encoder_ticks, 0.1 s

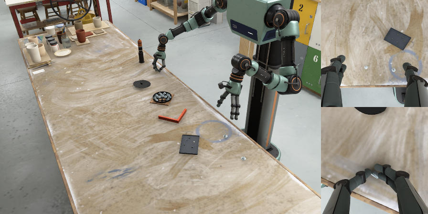R joints -10 54 70 69 -55 37, 402 -595 27, 28 6 -96, 50 -86 9, 10, tips 0 -16 145, 12 7 146, -12 15 146. L joints 12 30 119 25 -108 92, 502 358 257, 36 10 -93, -14 -98 -16, 126, tips 0 75 145, 12 -74 147, -12 -74 147. Torso joints 781. Base. Camera 1275 1287 1108, -35 -75 -57, -89 46 -6
1936,2666,2843,2835,1424,2470,10,0,-16,145,12,7,146,-12,15,146,2184,2394,3407,2338,824,3097,126,0,75,145,12,-74,147,-12,-74,147,781,0,0,2048

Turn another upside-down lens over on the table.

1856,2698,2845,3014,1562,2350,8,0,-15,145,12,8,146,-12,14,146,2185,2393,3407,2336,824,3097,126,0,75,145,12,-74,147,-12,-74,147,781,0,0,2048
